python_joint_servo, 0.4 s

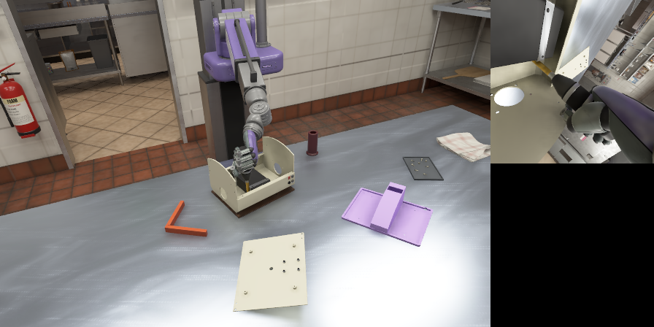R joints 11 73 131 -79 -30 -5, 756 -275 163, 17 -96 -23, 94 23 -26, 0, tips 37 65 102, 19 31 75, 5 29 74, -8 26 68, -20 28 64. Torso joints 692. Base. Camera 1576 -480 711, -81 26 -53, 34 94 -6
arm.servo_j([0.194, 1.275, 0.131, -1.371, -0.521, -0.093])
arm.gripper.move(0.000)
arm.move_thumb(0.037, 0.065, 0.102)
arm.move_index(0.019, 0.031, 0.075)
arm.move_middle(0.005, 0.029, 0.074)
arm.move_ring(-0.008, 0.026, 0.068)
arm.move_little(-0.020, 0.028, 0.064)
torso.move(0.692)
base.move(0.000, 0.000, 0.000)

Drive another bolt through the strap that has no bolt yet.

arm.servo_j([0.191, 1.271, 0.131, -1.390, -0.524, -0.077])
arm.move_thumb(0.034, 0.074, 0.097)
arm.move_index(0.020, 0.031, 0.052)
arm.move_middle(0.005, 0.030, 0.073)
arm.move_ring(-0.009, 0.029, 0.054)
arm.move_little(-0.016, 0.029, 0.060)
